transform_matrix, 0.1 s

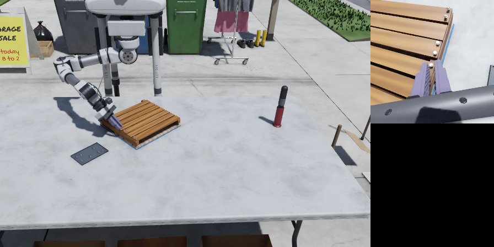R 657 -25 833, 20 62 -76, 94 -34 -3, 11. Base. Camera 2018 202 1727, -84 6 -54, 6 100 2
matrix: 0.275 0.941 0.196 0.657 0.707 -0.336 0.622 -0.025 0.652 -0.032 -0.758 0.833; gripper: 0.011
base: 0.000 0.000 0.000

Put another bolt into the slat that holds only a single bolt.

matrix: 0.485 0.847 0.215 0.669 0.614 -0.506 0.606 -0.036 0.622 -0.162 -0.766 0.841; gripper: 0.014
